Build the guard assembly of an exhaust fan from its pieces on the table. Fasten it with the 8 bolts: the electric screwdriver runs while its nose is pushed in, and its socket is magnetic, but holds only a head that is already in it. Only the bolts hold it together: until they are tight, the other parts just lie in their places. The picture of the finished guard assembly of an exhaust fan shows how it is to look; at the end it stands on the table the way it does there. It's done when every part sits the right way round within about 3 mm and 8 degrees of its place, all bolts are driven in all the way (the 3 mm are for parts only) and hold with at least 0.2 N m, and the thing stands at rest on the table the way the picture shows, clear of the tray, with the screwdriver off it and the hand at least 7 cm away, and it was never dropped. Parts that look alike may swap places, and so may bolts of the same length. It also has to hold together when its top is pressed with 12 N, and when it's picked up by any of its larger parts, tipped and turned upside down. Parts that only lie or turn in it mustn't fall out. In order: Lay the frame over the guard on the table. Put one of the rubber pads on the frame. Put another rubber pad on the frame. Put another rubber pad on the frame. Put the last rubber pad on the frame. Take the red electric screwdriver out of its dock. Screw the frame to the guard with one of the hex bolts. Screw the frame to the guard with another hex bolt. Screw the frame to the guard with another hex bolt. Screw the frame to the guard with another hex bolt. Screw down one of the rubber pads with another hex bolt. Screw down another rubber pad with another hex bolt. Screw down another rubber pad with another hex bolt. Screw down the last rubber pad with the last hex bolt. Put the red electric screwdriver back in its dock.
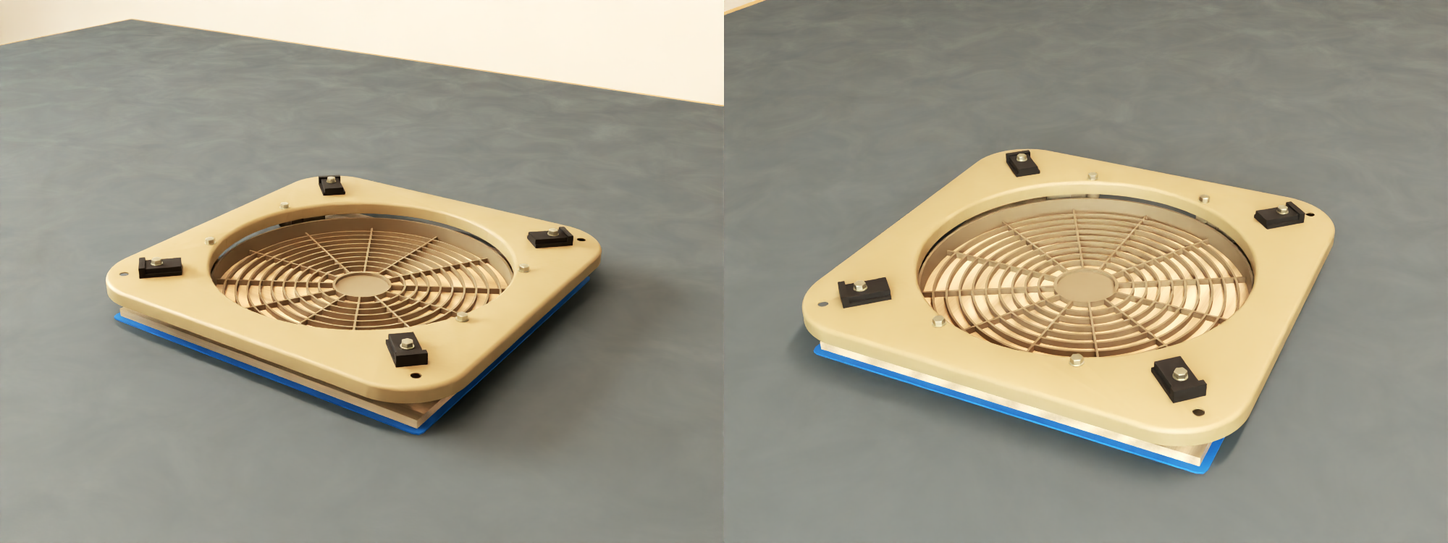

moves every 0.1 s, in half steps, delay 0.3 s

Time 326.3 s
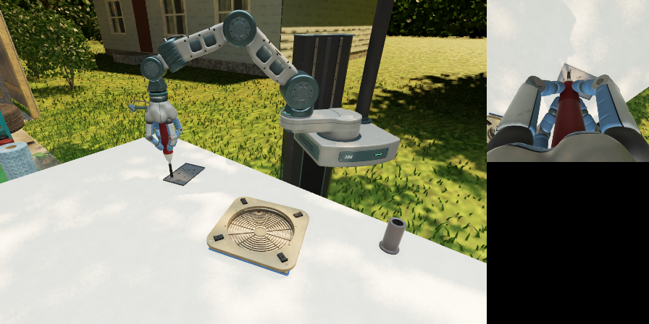C527 R428596461500600499572501569027t500479657i524500657m500526656r477500657e495504464

Rt499521488i465498476m495461472r540498473
Rt499521489i465498477m495461472r540498473
R500500500t499521489i465498477m495461472r540498473
Rt499521489i465498477m495461472r540498473
Rt499521488i465498476m495461472r540498473
Rt499521488i465498476m495461472r540498473
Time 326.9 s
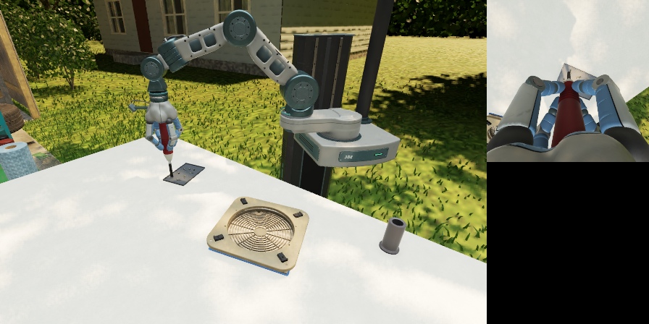C527 R428596461500600499572501569027t500479657i524500657m500526656r477500657e495504464

R498498499500498500500t499521488i465498476m495461472r540498473
R490498493500484500500t499521488i465498476m495461472r540498473
R484498487500464500500t499521489i465498477m495461472r540498473
R488498489500438500500t499521489i465498477m495461472r540498473
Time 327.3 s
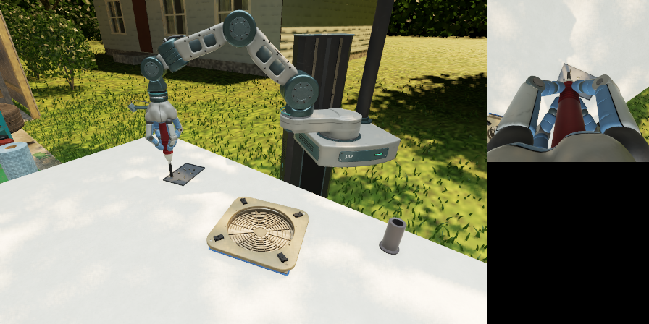C527 R428596461500600499572501569027t500479656i524500657m500526656r477500657e495504464

R496498495500418500500t499521489i465498477m495461472r540498473
R502498501500408500500t499521489i465498477m495461472r540498473
R503498499499406502500t499521489i465498477m495461472r540498473
R503498499499406502500t499521489i465498477m495461472r540498473
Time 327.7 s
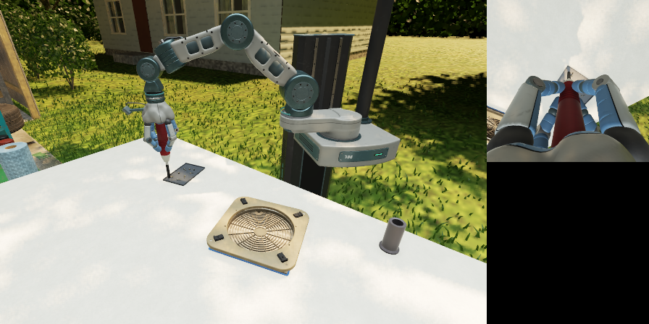C527 R426596459501600499553500585027t500479657i524500657m500526656r477500657e493506464

R502498501500416500500t499521489i465498477m495461472r540498473
R498500499500448500500t499521489i465498477m495461472r540498473
R495500497t499521489i465498477m495461472r540498473
R495498497500498500500t499521489i465498477m495461472r540498473
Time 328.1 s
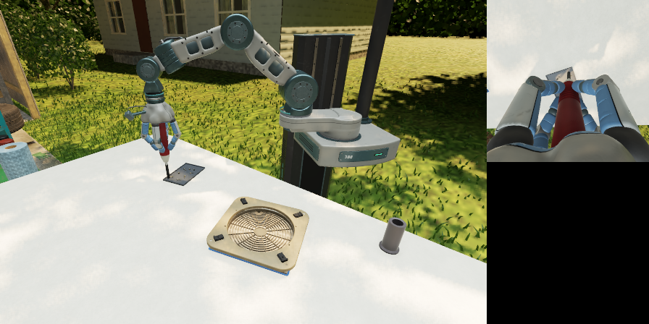C527 R426597459501600499489501599028t500479657i524500657m500526656r477500657e493506465

Rt499521489i465498477m495461472r540498473
Rt499521489i465498477m495461472r540498473
Rt499521489i465498477m495461472r540498473
Rt499521489i465498477m495461472r540498473e501500476
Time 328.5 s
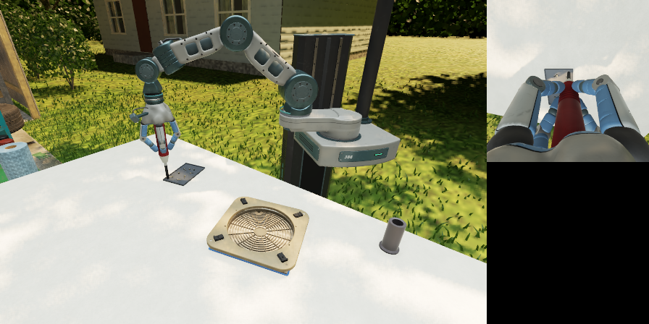C527 R425597459501600500467501594028t500479657i524500657m500526656r477500657e492507465

Rt499521489i465498477m495461472r540498473
Rt499521489i465498477m495461472r540498473
Rt499521489i465498477m495461472r541498472
Rt499521489i465498477m495461472r541498472
